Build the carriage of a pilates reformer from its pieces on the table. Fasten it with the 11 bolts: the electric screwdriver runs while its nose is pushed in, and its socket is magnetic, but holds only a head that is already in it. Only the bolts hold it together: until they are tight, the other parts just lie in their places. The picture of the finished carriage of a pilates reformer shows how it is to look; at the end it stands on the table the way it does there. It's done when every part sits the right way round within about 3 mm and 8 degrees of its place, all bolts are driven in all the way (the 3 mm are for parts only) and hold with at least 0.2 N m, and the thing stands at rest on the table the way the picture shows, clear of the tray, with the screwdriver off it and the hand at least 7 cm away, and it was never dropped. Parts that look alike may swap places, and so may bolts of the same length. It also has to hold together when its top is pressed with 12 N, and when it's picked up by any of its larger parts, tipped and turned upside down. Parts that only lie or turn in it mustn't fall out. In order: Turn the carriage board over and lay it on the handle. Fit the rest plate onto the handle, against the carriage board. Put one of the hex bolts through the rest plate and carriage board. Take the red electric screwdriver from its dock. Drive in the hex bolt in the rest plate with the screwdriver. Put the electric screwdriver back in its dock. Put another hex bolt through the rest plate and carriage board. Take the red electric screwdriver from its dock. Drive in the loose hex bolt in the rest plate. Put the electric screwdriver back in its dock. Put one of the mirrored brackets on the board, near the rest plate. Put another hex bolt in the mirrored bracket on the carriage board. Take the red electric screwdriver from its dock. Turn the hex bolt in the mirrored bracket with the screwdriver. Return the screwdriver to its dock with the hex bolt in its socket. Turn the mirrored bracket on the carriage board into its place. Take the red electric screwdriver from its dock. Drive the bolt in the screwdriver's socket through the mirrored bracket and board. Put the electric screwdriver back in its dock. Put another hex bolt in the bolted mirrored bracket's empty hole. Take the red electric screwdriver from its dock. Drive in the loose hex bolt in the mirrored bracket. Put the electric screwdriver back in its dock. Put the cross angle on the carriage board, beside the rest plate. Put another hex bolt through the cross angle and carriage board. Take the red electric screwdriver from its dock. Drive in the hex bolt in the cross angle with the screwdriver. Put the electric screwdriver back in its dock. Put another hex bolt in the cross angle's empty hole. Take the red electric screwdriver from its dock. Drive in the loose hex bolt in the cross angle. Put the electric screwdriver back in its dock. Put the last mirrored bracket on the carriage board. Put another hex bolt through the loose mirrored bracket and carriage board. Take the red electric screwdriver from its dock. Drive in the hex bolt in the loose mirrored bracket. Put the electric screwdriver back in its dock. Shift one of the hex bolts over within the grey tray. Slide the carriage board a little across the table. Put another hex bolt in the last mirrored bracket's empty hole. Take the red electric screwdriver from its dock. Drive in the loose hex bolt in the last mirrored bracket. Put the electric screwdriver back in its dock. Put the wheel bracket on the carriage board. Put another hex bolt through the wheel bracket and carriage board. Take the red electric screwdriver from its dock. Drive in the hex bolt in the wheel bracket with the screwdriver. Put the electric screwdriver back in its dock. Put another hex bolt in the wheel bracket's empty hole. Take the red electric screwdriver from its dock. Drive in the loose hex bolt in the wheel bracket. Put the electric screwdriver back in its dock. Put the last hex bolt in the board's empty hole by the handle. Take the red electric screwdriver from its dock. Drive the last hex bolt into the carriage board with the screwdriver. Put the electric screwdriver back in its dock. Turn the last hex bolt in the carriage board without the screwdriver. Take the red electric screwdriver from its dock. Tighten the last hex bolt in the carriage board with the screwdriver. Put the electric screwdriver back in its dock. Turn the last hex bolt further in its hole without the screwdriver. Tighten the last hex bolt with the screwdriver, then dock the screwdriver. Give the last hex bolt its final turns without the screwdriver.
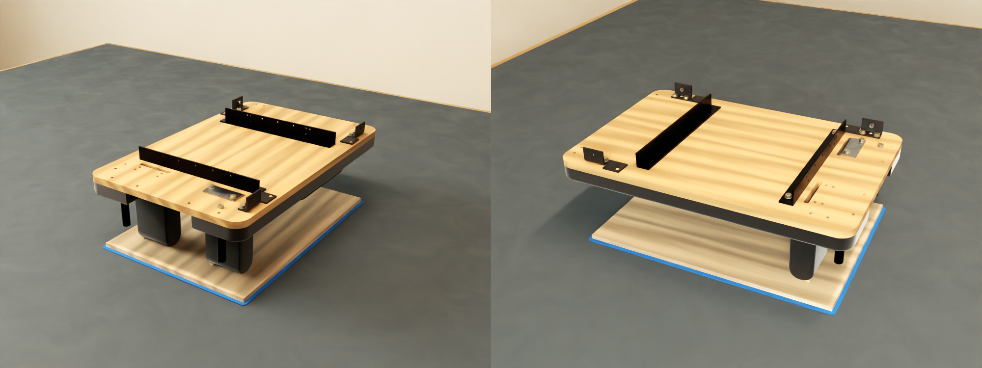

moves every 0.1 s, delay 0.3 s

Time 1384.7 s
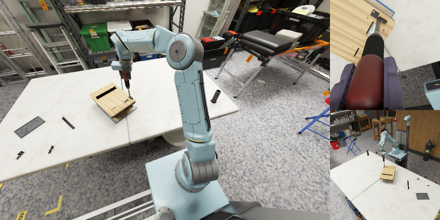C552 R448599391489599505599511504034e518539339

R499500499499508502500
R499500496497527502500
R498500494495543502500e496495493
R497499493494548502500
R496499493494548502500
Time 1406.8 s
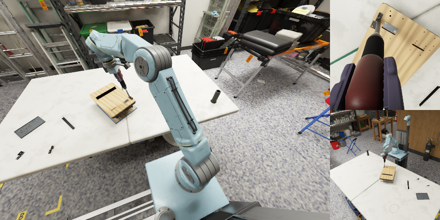C552 R436599385514599503500503400034e492544332

hold
hold
hold
hold
hold
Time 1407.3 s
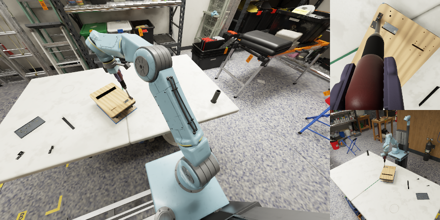C552 R436599385514599503500503400034e492544332

hold
hold
hold
hold
hold
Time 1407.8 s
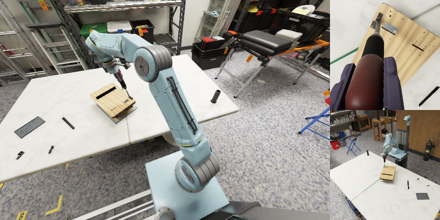C552 R436599385514599503500503400034e492544332

hold
hold
hold
hold
hold
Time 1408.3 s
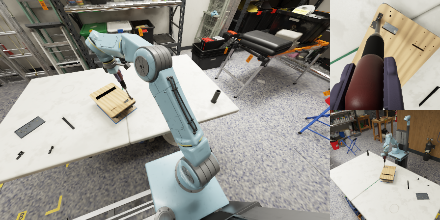C552 R436599385514599503500503400034e492544332

hold
hold
hold
hold
hold
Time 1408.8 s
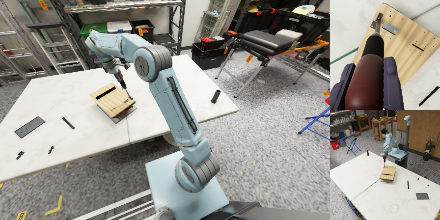C552 R436599385514599503501503400034e492544332

hold
hold
hold
hold
hold
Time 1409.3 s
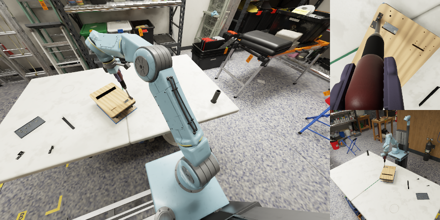C552 R436599385514599503500503400034e492544332

hold
hold
hold
hold
hold
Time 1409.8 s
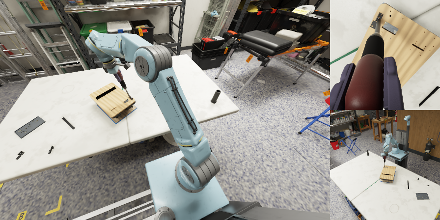C552 R436599385514599504501503400034e492544332

hold
hold
hold
hold
hold
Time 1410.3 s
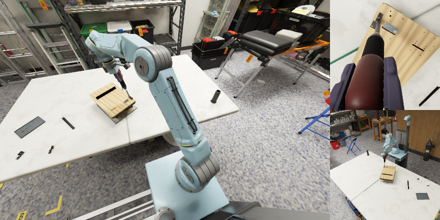C552 R436599385514599504500504400034e492544332

hold
hold
hold
hold
hold
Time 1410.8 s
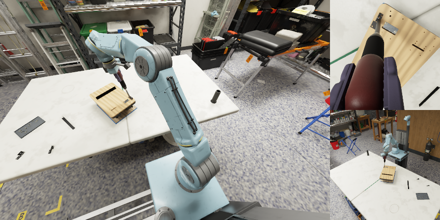C552 R436599385514599504501504400034e492544332

hold
hold
hold
hold
hold
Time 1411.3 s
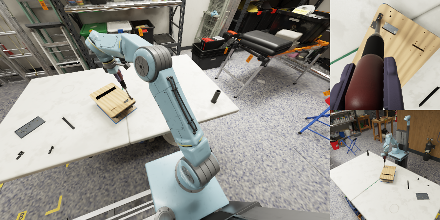C552 R436599385514599504501504400034e492544332

hold
hold
hold
hold
hold
